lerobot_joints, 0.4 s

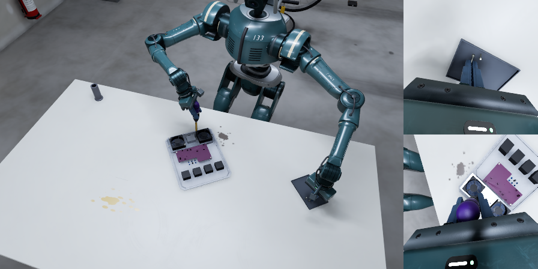R joints 77 33 -78 98 -83 79 135, 443 -37 171, -13 38 -91, 95 31 -1, 32. L joints 68 70 -92 63 -87 67 -28, 439 574 15, 0 0 -100, -34 -94 0, 2. Torso joints 377. Base. Camera 1160 493 1136, -51 -36 -78, -58 82 0
{"right_j1.pos": 77.1, "right_j2.pos": 32.8, "right_j3.pos": -78.3, "right_j4.pos": 98.1, "right_j5.pos": -83.4, "right_j6.pos": 78.6, "right_j7.pos": 134.9, "right_grip.pos": 29, "left_j1.pos": 68.1, "left_j2.pos": 70.2, "left_j3.pos": -91.7, "left_j4.pos": 63.0, "left_j5.pos": -86.8, "left_j6.pos": 66.6, "left_j7.pos": -27.8, "left_grip.pos": 1, "t1.pos": 376.7, "forward.pos": 0.0, "left.pos": 0.0, "turn_left.pos": 0.0}

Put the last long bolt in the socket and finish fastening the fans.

{"right_j1.pos": 75.5, "right_j2.pos": 34.0, "right_j3.pos": -78.9, "right_j4.pos": 99.3, "right_j5.pos": -84.7, "right_j6.pos": 76.9, "right_j7.pos": 134.4, "right_grip.pos": 0, "left_j1.pos": 67.5, "left_j2.pos": 70.6, "left_j3.pos": -92.0, "left_j4.pos": 64.4, "left_j5.pos": -87.3, "left_j6.pos": 65.3, "left_j7.pos": -26.7, "left_grip.pos": 0, "t1.pos": 386.6, "forward.pos": -0.1, "left.pos": 0.0, "turn_left.pos": 0.0}
